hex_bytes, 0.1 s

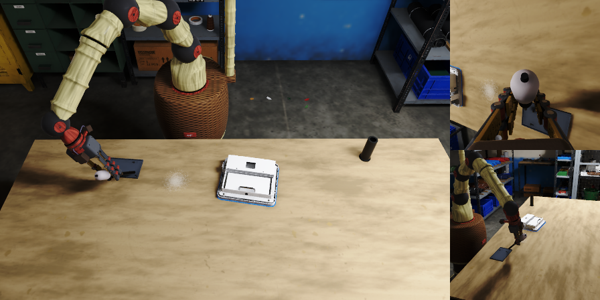R -411 1010 775, 41 91 -1, -91 40 -3, 29. Base. Camera 1893, 0 75 66, 100 0 0

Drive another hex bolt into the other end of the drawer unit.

7CB87E7E47D28349A5FFF800800800
